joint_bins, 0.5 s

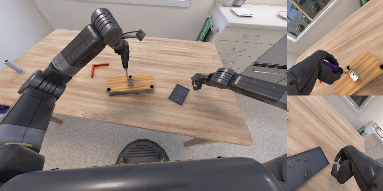R joints 76 75 -90 116 44 -55 64, 471 -353 57, 0 1 -100, 99 -12 0, 1, tips 17 36 106, 18 59 108, 7 44 74, -10 40 66, -21 39 60. L joints 78 22 -57 100 45 -99 53, 545 62 221, -2 2 -100, -100 9 2, 22, tips 15 -25 124, 23 -60 125, 7 -65 124, -11 -44 57, -22 -42 51. Torso joints 243. Base. Head -3 53. Camera 108 -6 557, 53 -3 -85, -6 -100 0

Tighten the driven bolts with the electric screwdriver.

128 128 128 128 128 128 128 2 128 128 128 128 128 128 128 128 128 128 128 128 128 128 128 125 129 127 132 126 128 131 17 128 128 128 128 127 129 128 128 128 128 128 128 128 128 128 128 128 128 128 128 128
